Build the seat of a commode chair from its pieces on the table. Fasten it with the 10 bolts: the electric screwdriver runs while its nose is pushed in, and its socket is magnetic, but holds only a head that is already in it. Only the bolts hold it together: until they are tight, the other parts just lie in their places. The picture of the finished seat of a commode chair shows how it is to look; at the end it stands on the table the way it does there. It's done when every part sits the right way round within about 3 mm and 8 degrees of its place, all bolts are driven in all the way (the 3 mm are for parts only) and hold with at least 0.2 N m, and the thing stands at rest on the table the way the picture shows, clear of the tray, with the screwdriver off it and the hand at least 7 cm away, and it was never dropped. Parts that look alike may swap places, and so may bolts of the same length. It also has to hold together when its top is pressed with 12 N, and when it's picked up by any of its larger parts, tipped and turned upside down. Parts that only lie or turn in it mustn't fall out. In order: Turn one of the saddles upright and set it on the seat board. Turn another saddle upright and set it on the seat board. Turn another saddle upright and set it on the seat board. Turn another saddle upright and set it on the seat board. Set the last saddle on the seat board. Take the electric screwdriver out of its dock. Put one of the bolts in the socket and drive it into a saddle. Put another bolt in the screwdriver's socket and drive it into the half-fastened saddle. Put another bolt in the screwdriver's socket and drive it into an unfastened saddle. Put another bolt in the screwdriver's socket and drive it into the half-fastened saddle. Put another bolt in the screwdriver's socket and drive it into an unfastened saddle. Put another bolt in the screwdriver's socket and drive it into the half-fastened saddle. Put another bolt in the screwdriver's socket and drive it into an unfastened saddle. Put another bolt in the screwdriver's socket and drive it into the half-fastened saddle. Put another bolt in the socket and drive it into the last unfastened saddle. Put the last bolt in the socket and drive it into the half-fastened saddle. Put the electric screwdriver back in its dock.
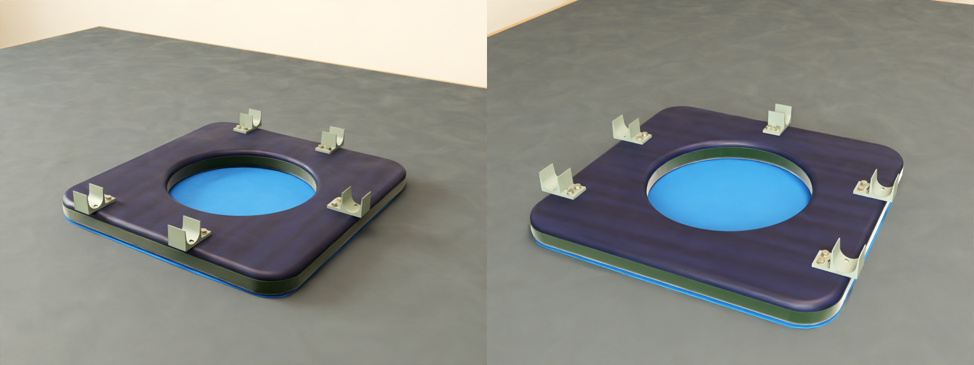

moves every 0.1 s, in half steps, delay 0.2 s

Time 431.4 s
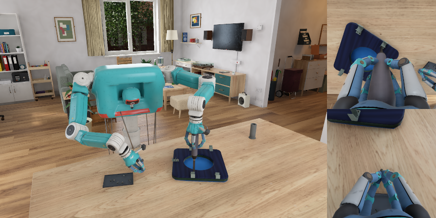C518 R471664499557580518456548424000t500496623i505500623m500506624r494500624e381624529 L535628493499600501470501405022t500517622i518500622m500482622r483500622e559568561

Li459497462m498543458r543497458
Li459497462m498543458r543497458
Li459497462m498543458r543497458
Lt499470478i459497462m498543458r543497458
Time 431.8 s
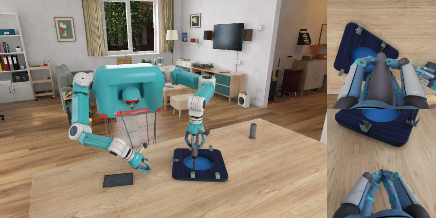C518 R478664500566572522476548415000t500496623i505500623m500506624r494500624e383625531 L535628493499600502470501405022t500517622i518500622m500482622r483500622e559569561

R500498500 L501508502i459497462m498543458r543497458
Li459497462m498543458r543497458
Li459497462m498543458r543497458
Li459497462m498543458r543497458
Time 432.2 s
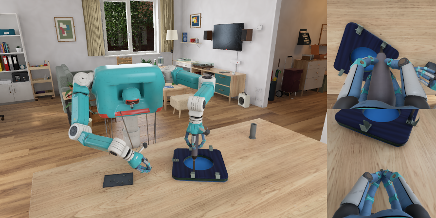C518 R478665500566572521476548415000t500496623i505500623m500506624r494500624e383625531 L535628493499600502470501405022t500517622i518500622m500482622r483500622e559569561

Li459497462m498543458r543497458
L498506504i459497462m498543458r543497458
Li459497462m498543458r543497458
L500508503i459497462m498543458r543497458
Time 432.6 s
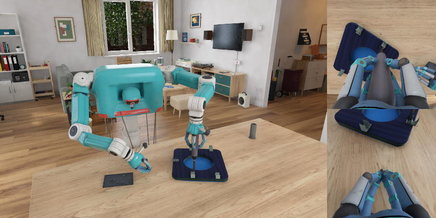C518 R478665500566572521476548415000t500496623i505500623m500506624r494500624e383625531 L535629493499600502470501405022t500517622i518500622m500482622r483500622e559569561

Li459497462m498543458r543497458
Li459497462m498543458r543497458
Li459497462m498543458r543497458
Li459497462m498543458r543497458
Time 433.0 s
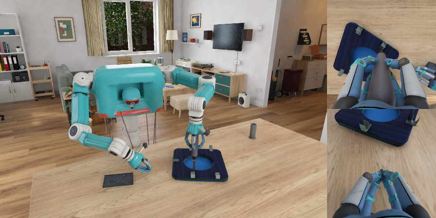C518 R478665500566572521476548415000t500496623i505500623m500506624r494500624e383625531 L535629493499600501470501405022t500517622i518500622m500482622r483500622e559569561

L500508503i459497462m498543458r543497458
Li459497462m498543458r543497458
Li459497462m498543458r543497458
Li459497462m498543458r543497458
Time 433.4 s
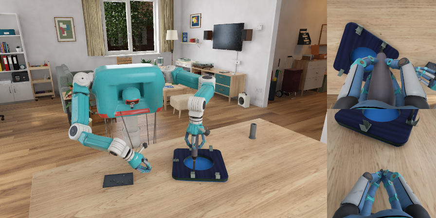C518 R478665500566572521476548415000t500496623i505500623m500506624r494500624e383625531 L535629493499600501470501405022t500517622i518500622m500482622r483500622e559569561

L500508503i459497462m498543458r543497458
Li459497462m498543458r543497458
Lt499470477i459497462m498543458r543497458
Lt499470477i459497462m498543458r543497458
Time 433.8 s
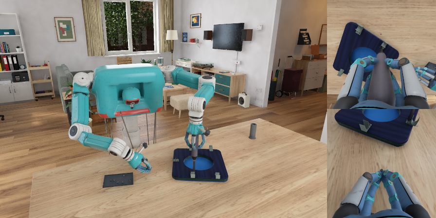C518 R478665500566572521476548415000t500496623i505500623m500506624r494500624e383625531 L535629493499600501471501404022t500517622i518500622m500482622r483500622e559569561

Lt499470477i459497462m498543458r543497458
Lt499470477i459497462m498543458r543497458
Lt499470477i459497462m498543458r543497458
Lt499470477i459497462m498543458r543497458
